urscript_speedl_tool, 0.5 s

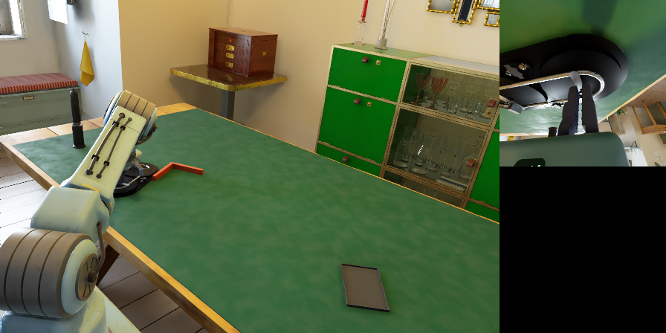R -375 607 1144, -23 97 8, -30 1 -95, 6. Base. Camera 640, 3 42 91, 100 -8 0

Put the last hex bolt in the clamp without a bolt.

speedl(in_tool([0.000, 0.000, 0.000, 0.00, 0.00, 0.00]), a=5)
rq_move(180)
set_base([0.000, 0.000, 0.000])
